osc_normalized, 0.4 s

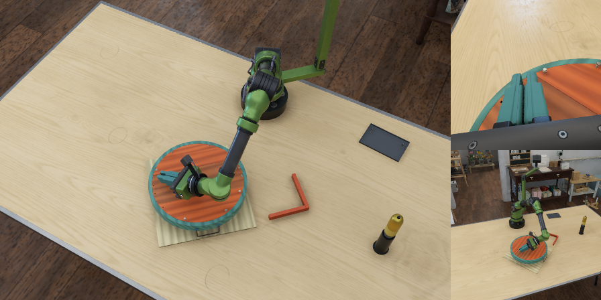R 287 -424 118, -64 -64 -42, -71 71 0, 6. Camera 1132 -463 1468, -54 15 -83, 28 96 -1

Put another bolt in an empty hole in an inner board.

[0.147, -0.191, -0.066, 0.000, 0.000, 0.000, 1.00]
